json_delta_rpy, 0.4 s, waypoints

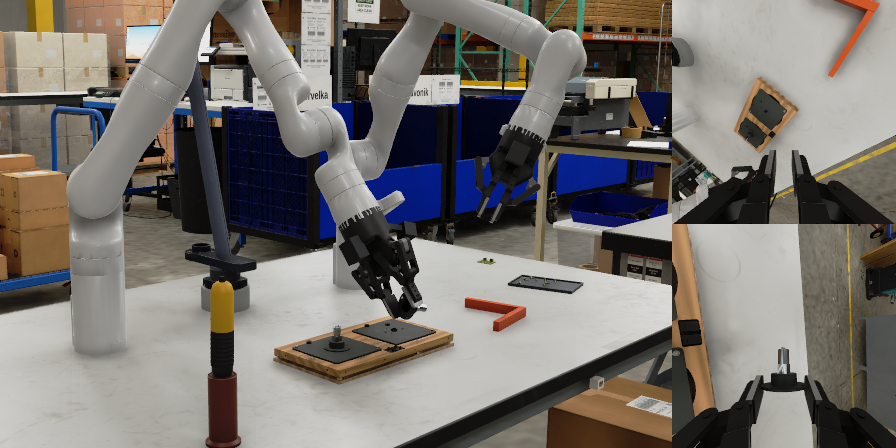R 546 -77 897, 55 10 -83, 84 -9 54, 44. L 506 213 1008, -18 -44 -88, 77 50 -40, 17. Camera 1469 -1156 1275, -69 70 -18, 71 71 1

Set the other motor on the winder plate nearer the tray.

{"right": {"position": {"x": -38.8, "y": 44.4, "z": 42.0}, "rotation": {"roll": 13.2, "pitch": -19.4, "yaw": -10.7}, "grip": 0.40}, "left": {"position": {"x": -6.9, "y": -45.2, "z": 36.7}, "rotation": {"roll": -7.2, "pitch": 15.1, "yaw": 12.8}}}
